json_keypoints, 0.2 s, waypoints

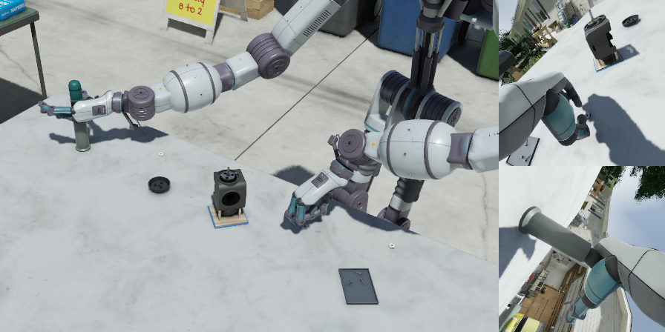R 853 -652 143, 26 -97 -2, 97 26 4, 119, tips 21 -14 152, 34 125 155, 9 130 155. L 536 121 31, 0 0 -100, -99 17 0, 9, tips 25 -38 134, 26 -80 135, 9 -55 93. Base. Camera 1482 913 1112, -54 -59 -60, -76 64 5
{"right": {"points": [821.9, -536.4, 145.2, 786.0, -670.3, 140.4, 920.1, -634.3, 146.2], "thumb": [21.4, -13.6, 151.8], "index": [33.5, 124.8, 155.2], "middle": [8.9, 130.4, 154.9]}, "left": {"points": [536.4, 120.6, 150.9, 521.8, 123.1, 30.9, 550.5, 118.2, 30.9], "thumb": [24.6, -37.6, 133.6], "index": [26.4, -79.5, 135.4], "middle": [8.6, -54.6, 92.5]}, "base": [0.0, 0.0, 0.000]}

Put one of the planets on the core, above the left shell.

{"right": {"points": [821.9, -537.1, 145.1, 786.3, -671.0, 140.3, 920.3, -634.8, 146.2], "thumb": [21.1, -13.8, 151.7], "index": [33.6, 129.4, 153.6], "middle": [9.0, 130.2, 154.5]}, "left": {"points": [536.9, 122.1, 134.2, 522.6, 124.6, 14.2, 550.7, 119.8, 14.2], "thumb": [24.6, -37.7, 133.6], "index": [26.4, -79.6, 135.4], "middle": [8.7, -54.6, 92.6]}}
